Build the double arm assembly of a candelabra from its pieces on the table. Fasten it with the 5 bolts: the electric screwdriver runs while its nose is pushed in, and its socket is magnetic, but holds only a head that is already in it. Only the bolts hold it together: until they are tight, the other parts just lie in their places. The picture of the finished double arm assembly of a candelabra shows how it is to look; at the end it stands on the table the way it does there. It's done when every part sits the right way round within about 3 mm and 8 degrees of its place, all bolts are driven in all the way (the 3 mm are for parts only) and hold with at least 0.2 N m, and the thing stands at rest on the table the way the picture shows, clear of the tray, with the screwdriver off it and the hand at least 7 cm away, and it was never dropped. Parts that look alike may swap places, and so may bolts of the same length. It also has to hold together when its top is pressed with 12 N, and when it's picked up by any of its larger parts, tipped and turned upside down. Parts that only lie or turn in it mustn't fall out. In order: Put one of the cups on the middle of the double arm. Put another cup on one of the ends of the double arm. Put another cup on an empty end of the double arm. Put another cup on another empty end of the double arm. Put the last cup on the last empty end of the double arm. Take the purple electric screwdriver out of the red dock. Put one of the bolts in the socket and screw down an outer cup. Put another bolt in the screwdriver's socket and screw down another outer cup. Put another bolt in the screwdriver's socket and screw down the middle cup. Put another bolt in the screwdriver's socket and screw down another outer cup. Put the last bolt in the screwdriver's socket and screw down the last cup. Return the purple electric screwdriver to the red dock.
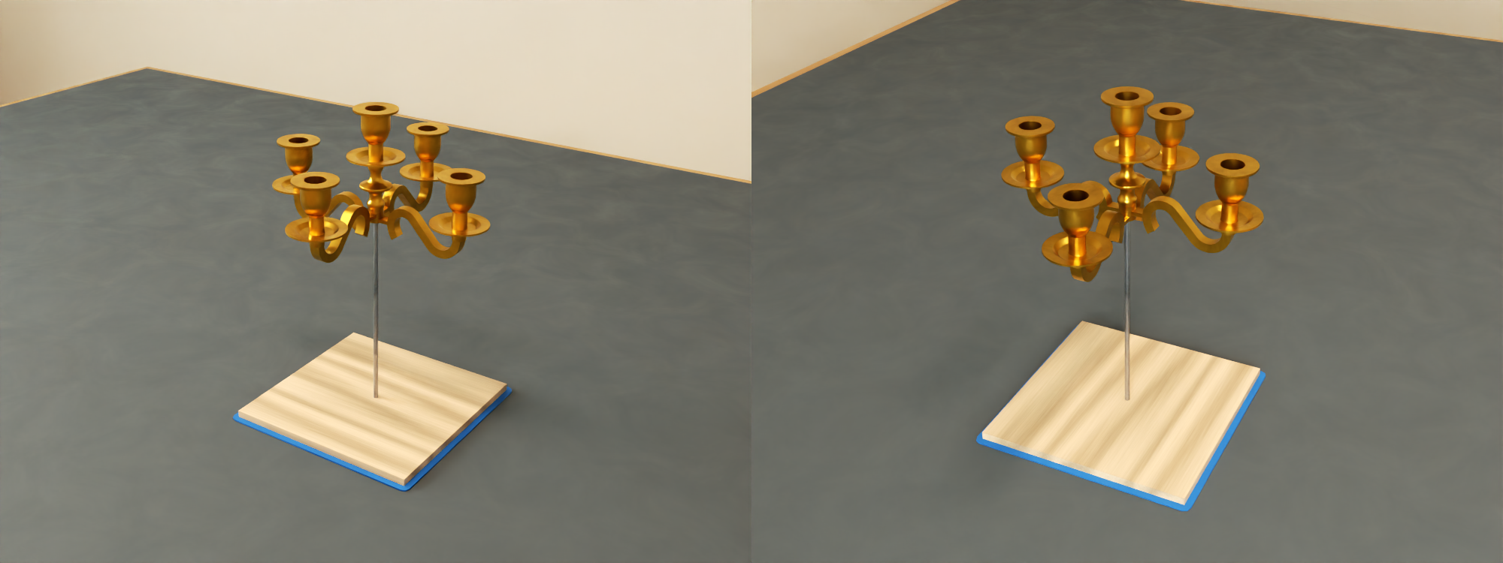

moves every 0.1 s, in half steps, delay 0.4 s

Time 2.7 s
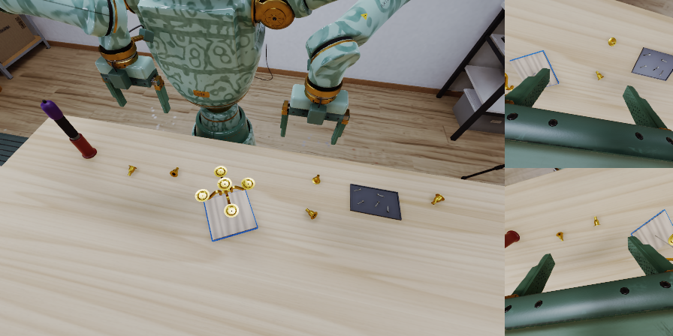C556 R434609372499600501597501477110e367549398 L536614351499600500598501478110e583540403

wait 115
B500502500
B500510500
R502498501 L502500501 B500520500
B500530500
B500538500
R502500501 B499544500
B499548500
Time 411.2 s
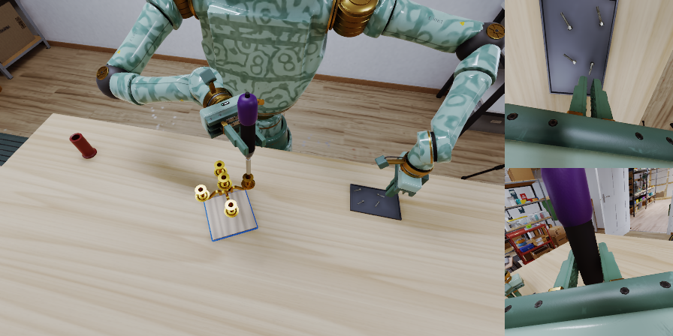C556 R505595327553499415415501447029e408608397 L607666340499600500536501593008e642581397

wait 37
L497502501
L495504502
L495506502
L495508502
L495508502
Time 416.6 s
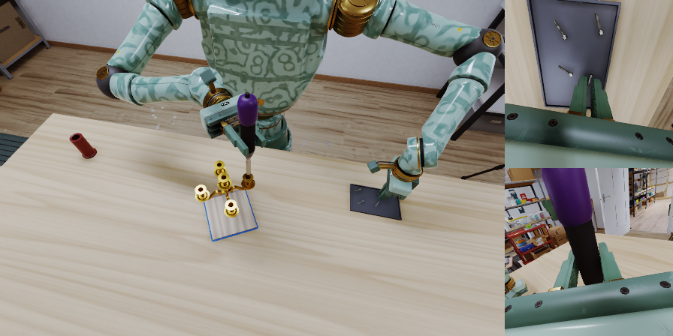C556 R505595327553499415415501447029e408608397 L604672341499600500537500593008e641583394

hold
L500502500
L500504500
L500500500
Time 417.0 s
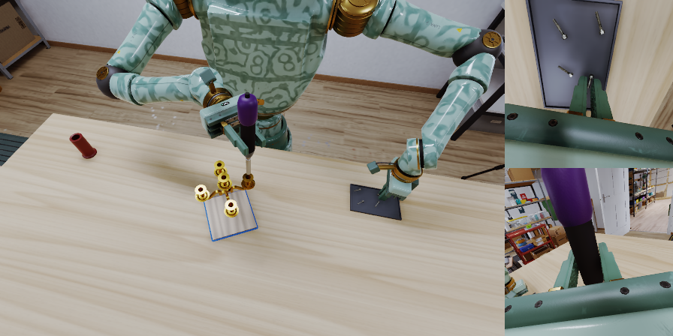C556 R505595327553499415415501447029e408608397 L604673341499600500537500593008e641584394

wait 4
L499500502500500500503
L499500502500500500503
L500500500500500500496
hold
L499498502
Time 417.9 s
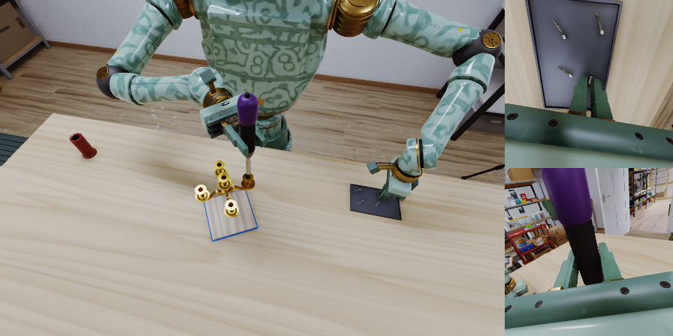C556 R505595327553499415415501447029e408608397 L604673341499600500537500593009e641584394

L497498503
L494498504
hold
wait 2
L500500500500500500497
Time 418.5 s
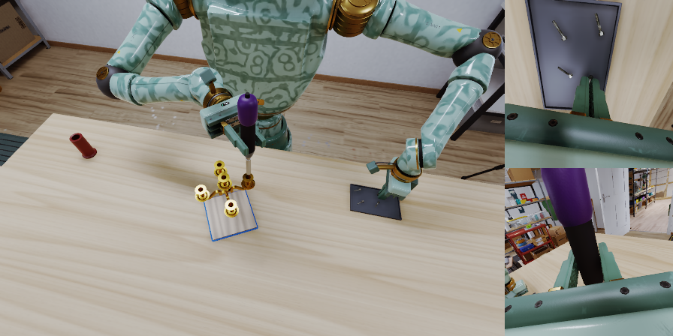C556 R505595327553499415415501447029e408608397 L604673341499600500537500593003e641584394

hold
hold
hold
hold
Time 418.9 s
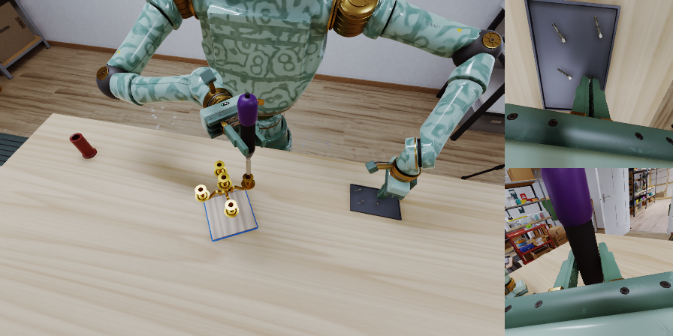C556 R505595327553499415415501447029e408608397 L603673341499600500537500593002e641584394

L499500502500500500504
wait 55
R503496497 L500494500
R512494487503500499500 L498482499
R524490473507500494500 L483466495498502506500
R540484456511500489500 L455454488494504515500
R548480440513500488500 L427450483490506530500
R551482434516500487500 L409452480482504549500
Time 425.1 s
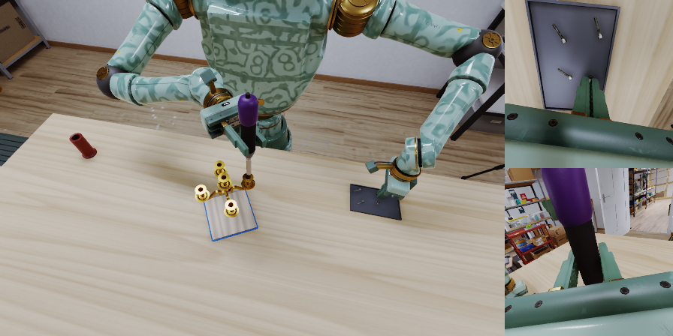C556 R506595326553499415415501447029e409608396 L603672341499600500537500593002e641584394

R542488446513500488500 L400450481476498559500
R528498468507500492500 L399444483472486564500
R512506487503502497500 L402446486476476564500
R503504497 L407452486482472564500
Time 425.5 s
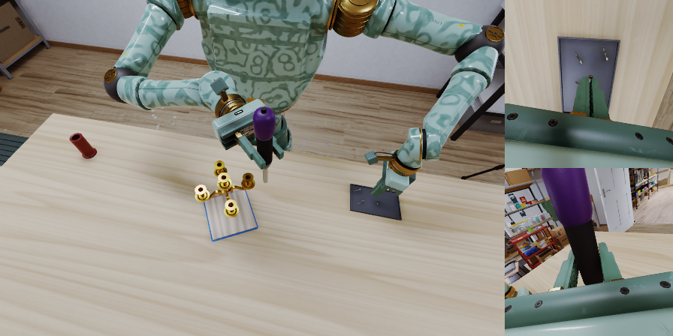C556 R514592315554502416416512447029e417605389 L592663338484599494539512591002e641582395

L412456482487468564500
L415456480490466563500
L422458483494466558500
L434464486497468549500e491514479
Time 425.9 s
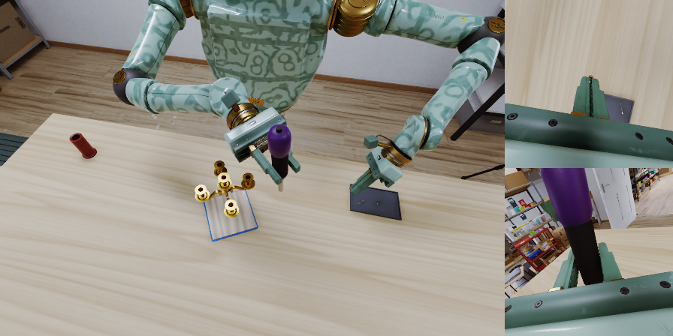C556 R519592309553505415416519449029e426603385 L569650334442576471512543589002e644579400

L442470489500472541500
R500498500 L441466487502472542500
L430462486506468550500e475530455
L421456483507466552500
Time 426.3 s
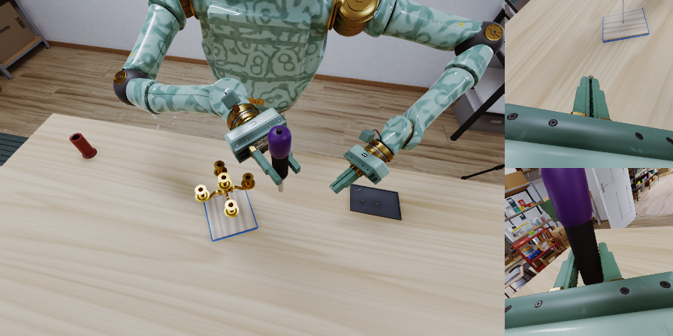C556 R520592309553505415416519449029e426603385 L555643330426549454476545586002e643582399

L411456479509466553500
L412460477509468547500
L418462473510468534500
L435474474511474520500
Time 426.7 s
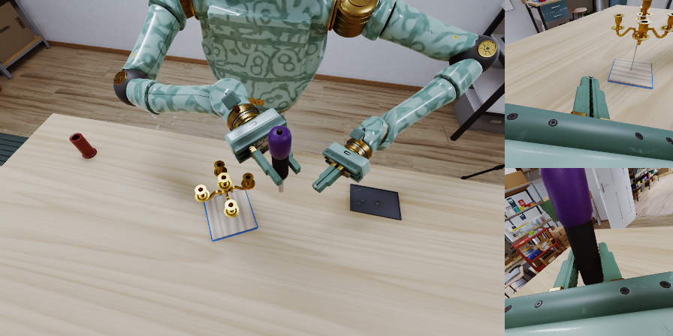C556 R520592309553505415416519449029e426604384 L541635327426525438445529578002e639586392

L454486479507486509500
L474494485503494503500
hold
L498498499
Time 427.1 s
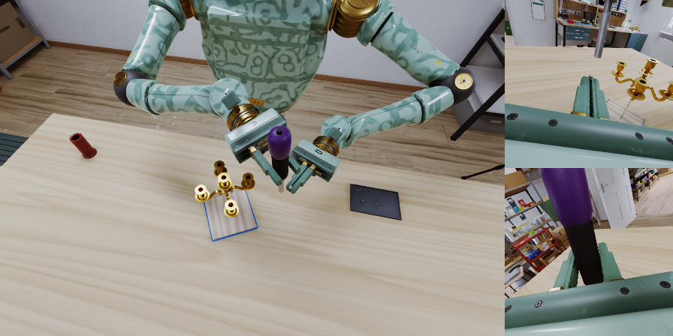C556 R520592309553505415416519449029e426604384 L524627321437509423423504564002e627598378

hold
L500498500
hold
L499498502
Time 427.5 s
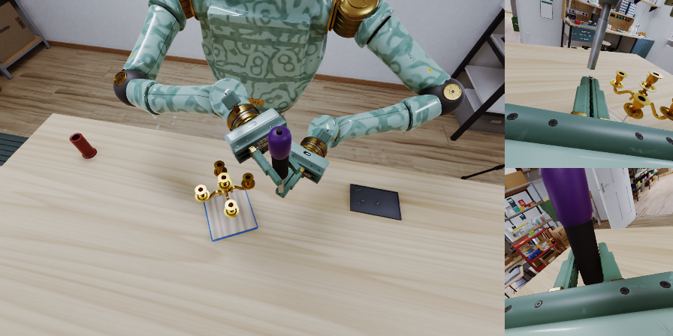C556 R520592309553505415416519449029e426604384 L519626318440509421420501560002e621602373

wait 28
R499500502
R498506504502498501500
R498510504
R498506504
R499504502
R499502502
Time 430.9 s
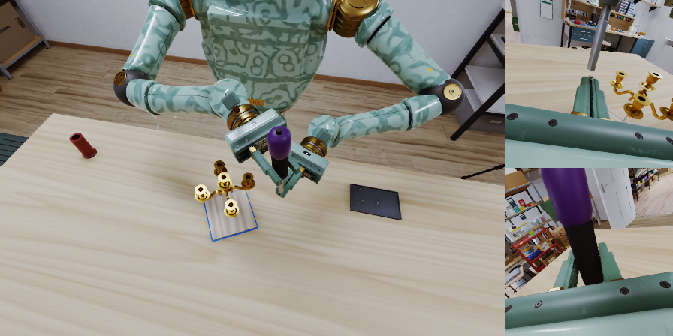C556 R519593309553505415416519449029e426604384 L519626318440509421420501560002e621602373

R501502503
hold
R503500503
R502500505
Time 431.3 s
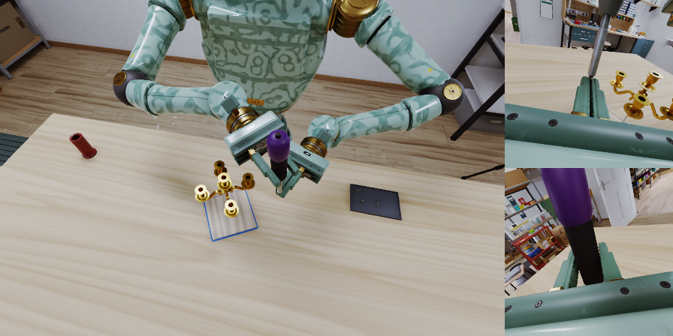C556 R519595309554506416417519448029e425604385 L519626318440509421420501560002e621602373

R502500505
R502498505
R505498509497500503500
R511496515491500507500
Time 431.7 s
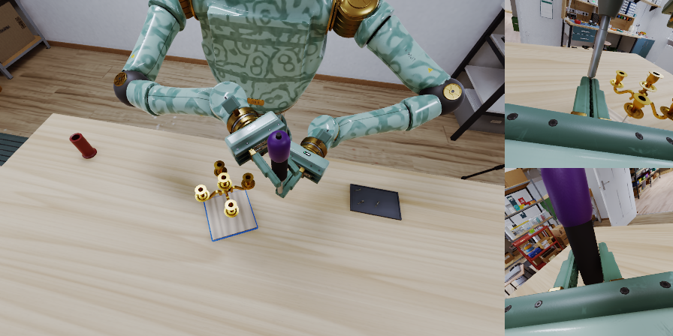C556 R520595309554506416417519448029e425605385 L519626318440510421420501560002e621602373

R514494519487500512500
R514494519485500511500
R511498515487498510500
R508502512491498507500
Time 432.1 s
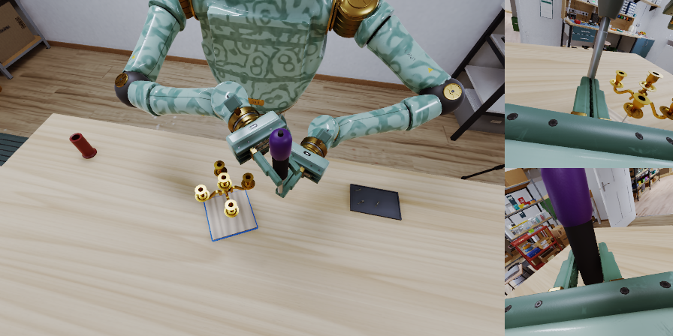C556 R521595311553504415416514448029e426606385 L519626318440510421420501560002e621602373

R505502509494500504500
R504504506
R501506503
R499506502
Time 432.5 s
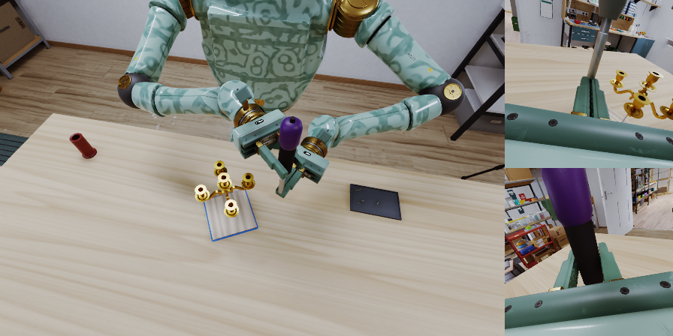C556 R523595314554499416416502446029e427607385 L519627318440510421420501560002e621602373

R499506502
hold
R501506503
hold
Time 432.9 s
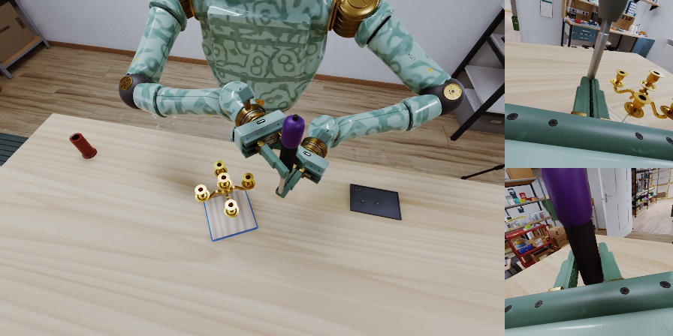C556 R523595314553499415415501447029e427607386 L519627318440510421420501560002e621602373

hold
hold
R500500500
R500496500
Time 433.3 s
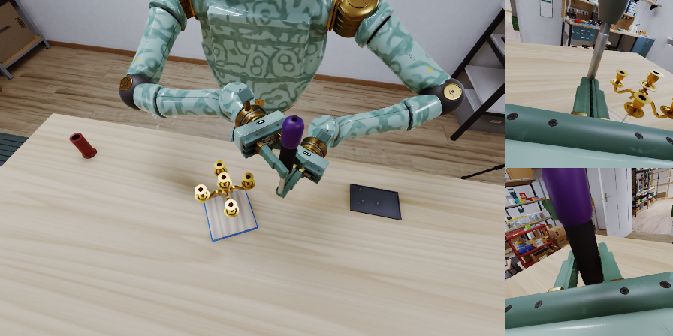C556 R523596314553499415415500447029e427608386 L519627318440510421420501560002e621602373

R499494502
R501494503
R501496503
hold
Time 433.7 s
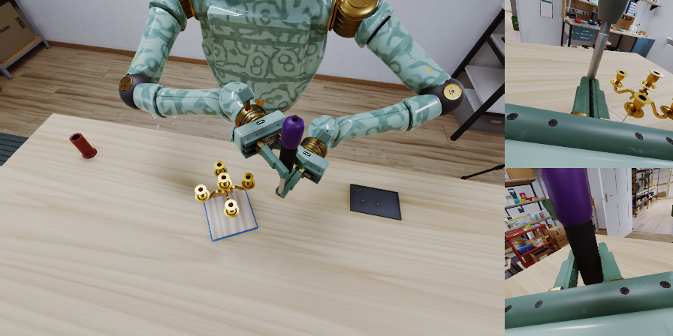C556 R523595314554499416416501446029e427607385 L519627318440510421420501560002e621602373

hold
hold
hold
Re495482496
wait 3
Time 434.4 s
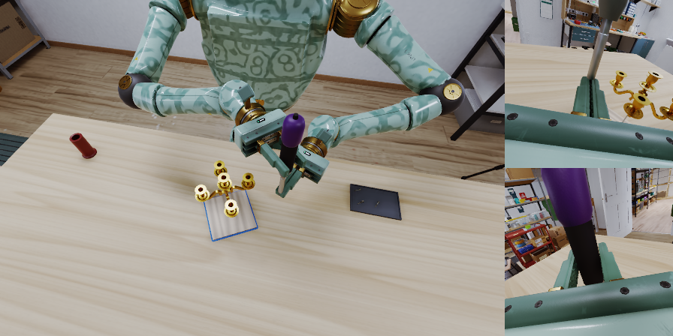C556 R523595314553499415415501447029e427607385 L519626318440509421420501560002e621602373

hold
hold
hold
hold
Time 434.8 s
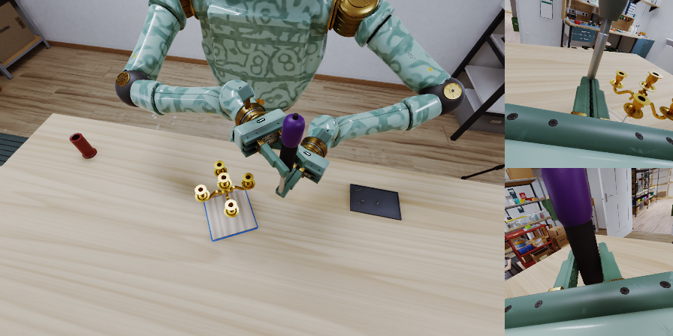C556 R523595314553499415415501447029e426604385 L519626318440509421420501560002e621601373

L500498500500500500526
hold
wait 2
R499490502
R499478502
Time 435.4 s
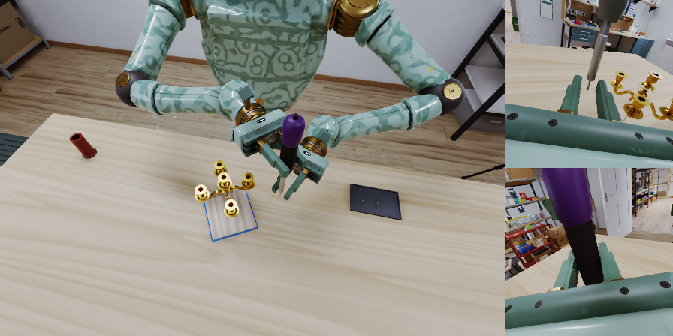C556 R523595314553499416416501447029e427605385 L519626318440509421420501560028e620601373

R487464501
R467454497
R441460491 L501498503
R422482483 L501494503
R414504482 L504488506
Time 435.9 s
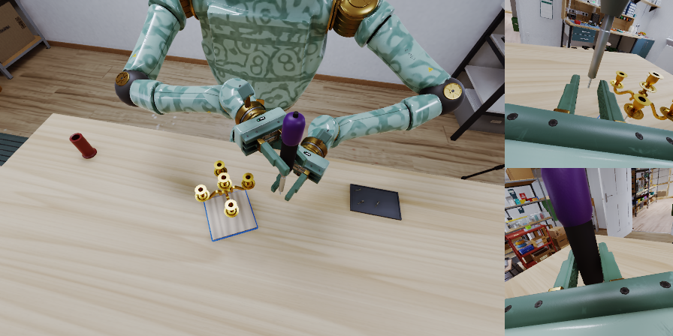C556 R523593314553499415415501447029e426604384 L519626318440509421420501560028e620601373

R415518485 L505482509
R427524489 L506478511500500500494
R445524493 L506476511
R467518495 L505480509500500500494
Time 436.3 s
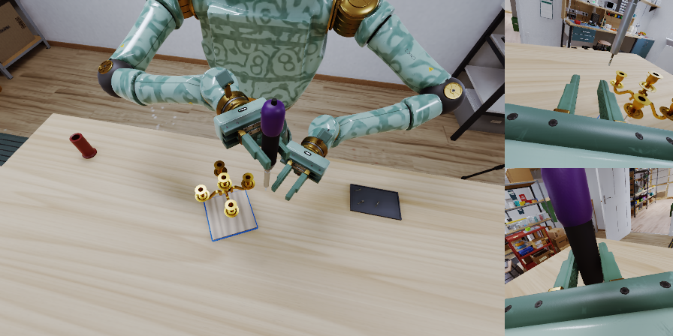C556 R510587312553499415415501447029e413597388 L520625318440509421420501560028e621601373

R486512497 L504486506
R496506498 L502490505500500500494
R500502500
hold
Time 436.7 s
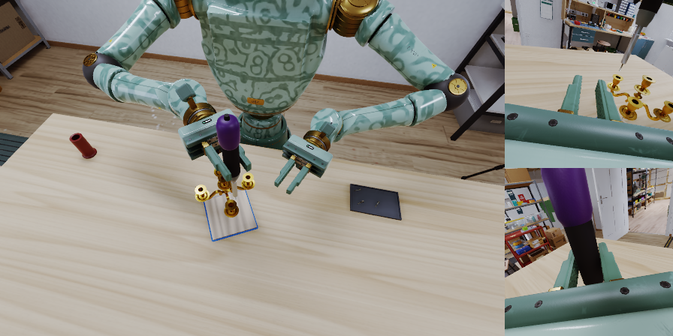C556 R496592309554499416416501446029e405599394 L521621320440510421420501560016e623598374

hold
hold
hold
hold
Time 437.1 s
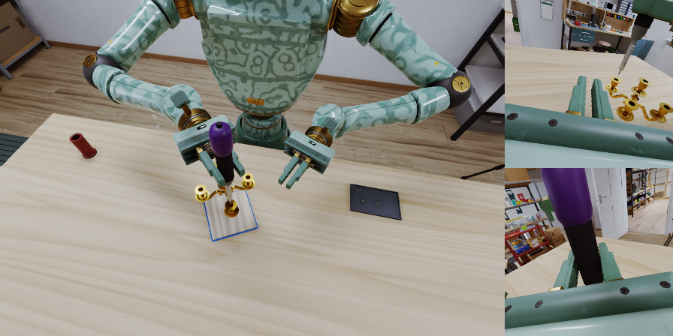C556 R495593309553499416416501447029e405599395 L521620321440510421420501560010e624598374

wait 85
R499502502
R499508502
R499514502
R501516503
R502516501
R502514501
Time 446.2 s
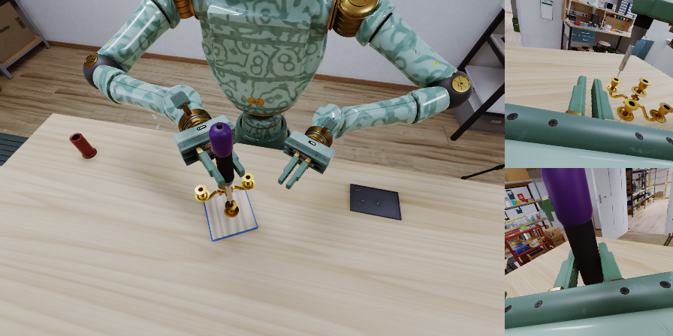C556 R495594309553499415415501447029e405599395 L521620321440510421420501560010e624598374

R499512502
R499510502
R499506502
R501502503
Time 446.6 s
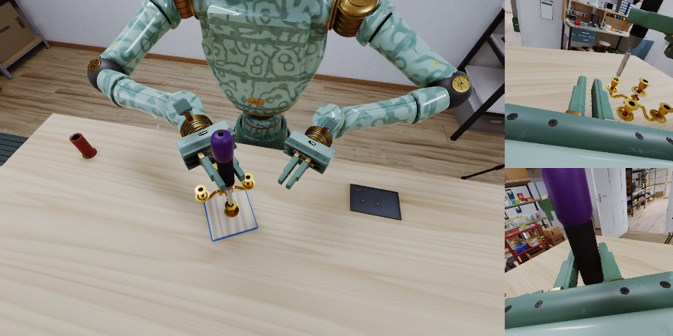C556 R495598308553499415415501447029e406602396 L521620321440510421420501560010e624598374

hold
R499500502
R499500502
R500502500
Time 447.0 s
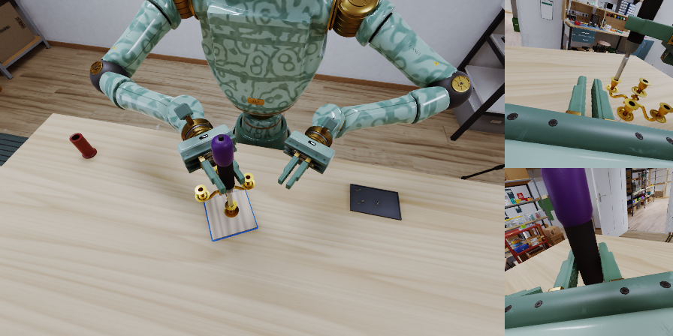C556 R495600309553499415415501447029e406605396 L521620321440510421420501560010e624598374

hold
R501500503
hold
hold
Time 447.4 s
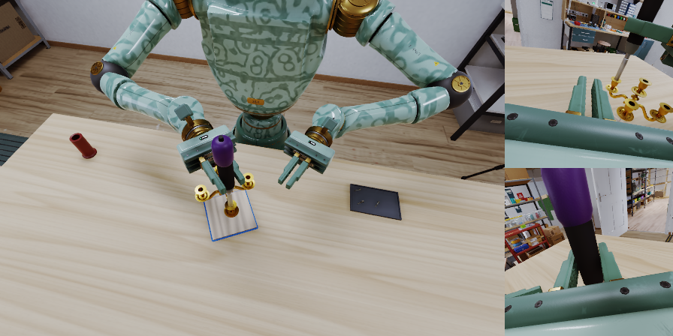C556 R495601309553499415415501447029e406605396 L521620321440510421420501560010e624598374

hold
hold
Re497488497
hold
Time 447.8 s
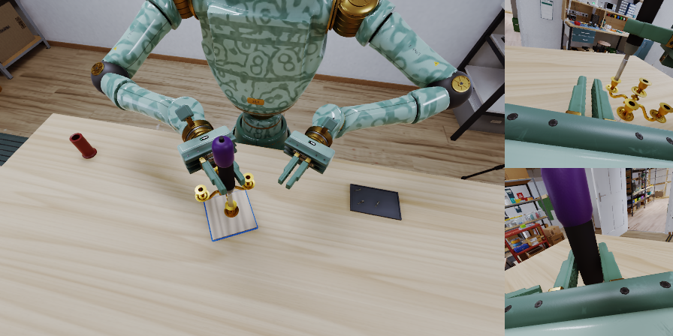C556 R495601309553499415415501447029e406605397 L521620321440510421420501560010e624598374

hold
hold
hold
hold
hold
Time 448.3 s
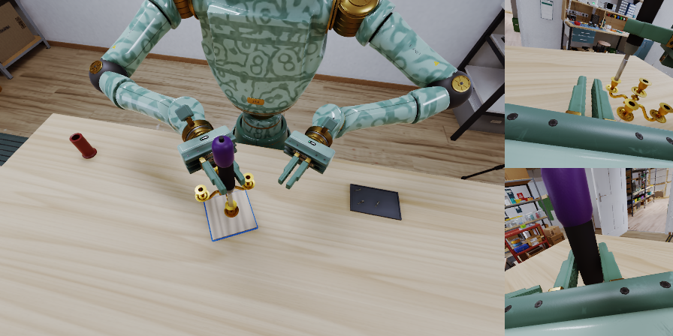C556 R495601309553499415416501447029e406604396 L521620321440510421420501560010e623598374

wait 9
R500500500
R502504501
R503508503
R503506503
R501502503
R502502501
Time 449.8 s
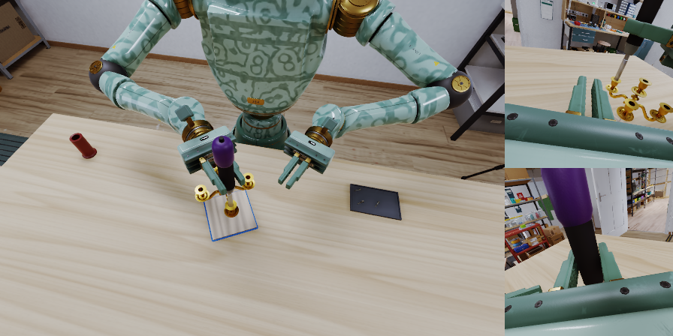C556 R495601309553499415415501447029e406604396 L521620321440510421420501560010e623598374

hold
R499500502
R499502502
hold
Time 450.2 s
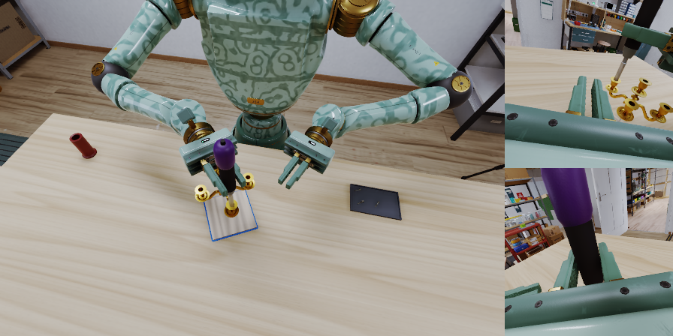C556 R495603309553499415415501447029e407605397 L521620321440510421420501560010e623598374

hold
hold
hold
hold
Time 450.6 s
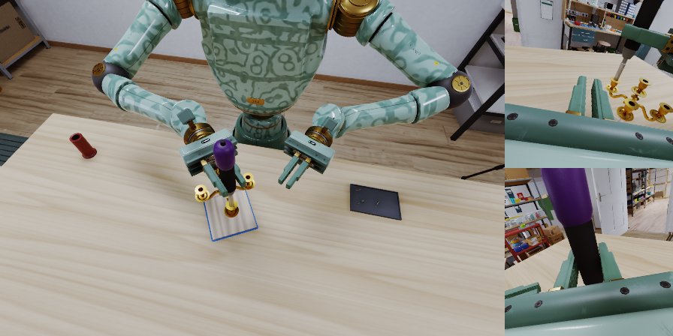C556 R495603309553499415415501447029e407606397 L521620321440510421420501560010e623598374

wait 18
R499500502
R497500501
hold
R496500498
R496500498
R496498500
R496500500
hold
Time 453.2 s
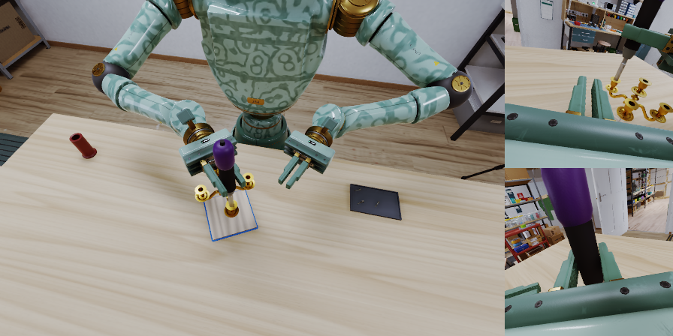C556 R495603309554499416416501446029e407606397 L521620321440510421420501560010e624598374

hold
R502498501
hold
R503500503
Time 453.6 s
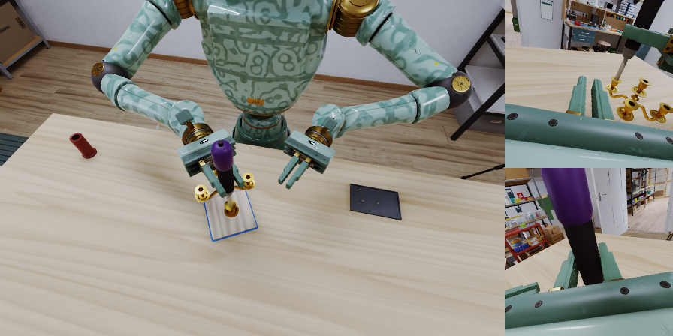C556 R494604308554499416416501446029e406606397 L521620321440510421420501560010e624598374

hold
hold
hold
hold
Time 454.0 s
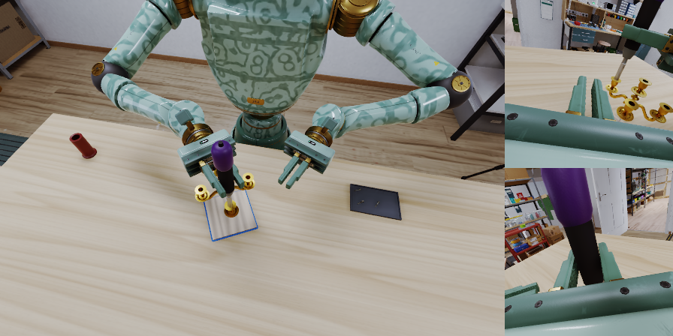C556 R494604308553499415415501447029e406606397 L521620321440510421420501560010e623598374

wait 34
R500502500
R500504500
R500506500
hold
hold
R500504500
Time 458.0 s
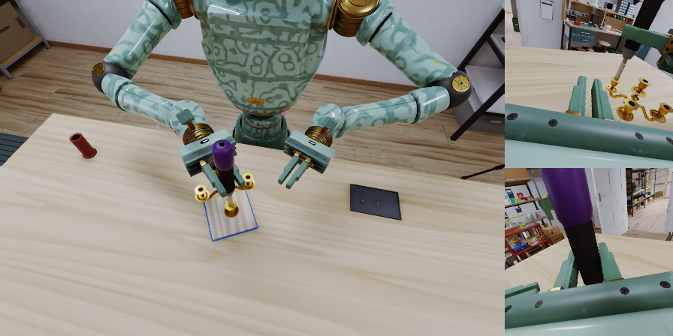C556 R495604309553499415415501447029e407606397 L521620321440510421420501560010e623598374

hold
R500504500
R500504500
R500506500
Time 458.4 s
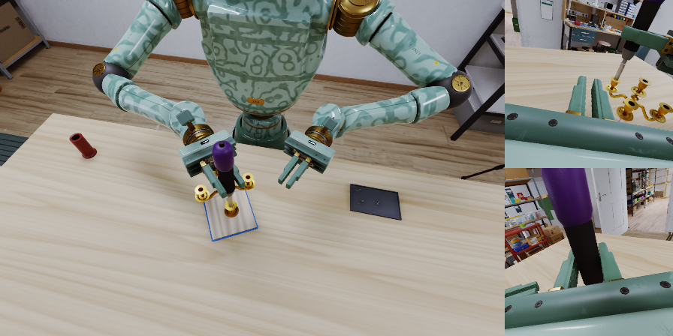C556 R495604309553499416416501447029e407606397 L521620321440510421420501560010e623598374

hold
hold
hold
hold
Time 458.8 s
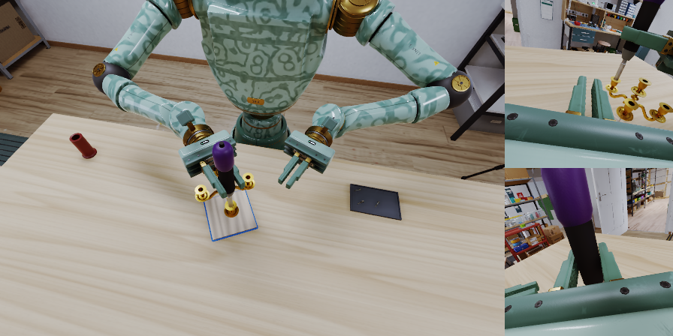C556 R495604309553499416416501447029e407606397 L521620321440510421420501560010e623598374

hold
hold
hold
hold
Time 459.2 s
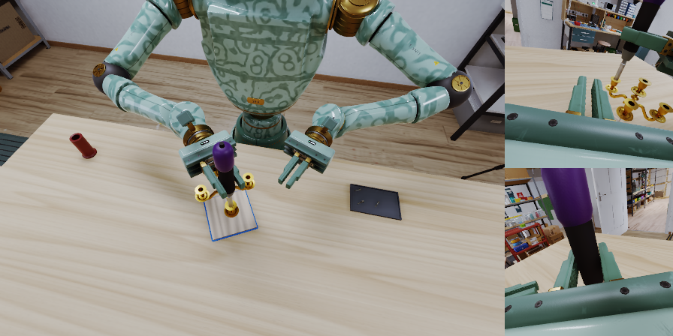C556 R495605309554499416416501446029e407606397 L521620321440510421420501560010e623598374

hold
hold
R500504500e497492497
hold
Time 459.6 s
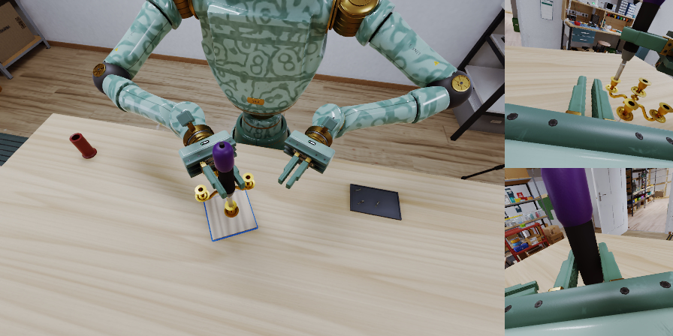C556 R495605309554499416416501446029e407606397 L521620321440510421420501560010e623598374

R500504500
R500506500 L503502508
L508506518498498499500
L506524533498488499500
